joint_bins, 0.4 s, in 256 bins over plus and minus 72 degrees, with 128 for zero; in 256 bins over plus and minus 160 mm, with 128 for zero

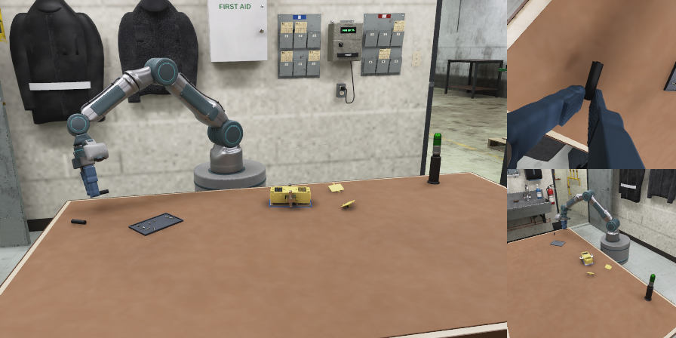R joints 30 40 82 21 59 -11, 619 -247 63, 15 27 -95, 47 83 31, 11. Torso joints 17. Base. Camera 1696 798 550, -89 -36 -28, -37 93 -2

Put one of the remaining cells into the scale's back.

125 119 128 126 140 120 18 128 128 128 128
